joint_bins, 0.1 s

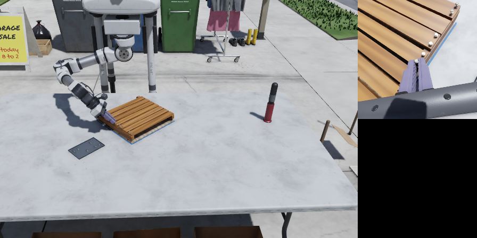R joints 83 77 -91 116 -68 73 -59, 644 -37 830, 2 65 -76, 100 -4 0, 6. Torso joints 577. Base. Camera 2018 202 1727, -84 6 -54, 6 100 2

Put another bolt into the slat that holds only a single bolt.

128 128 128 128 128 128 128 49 128 128 128 128
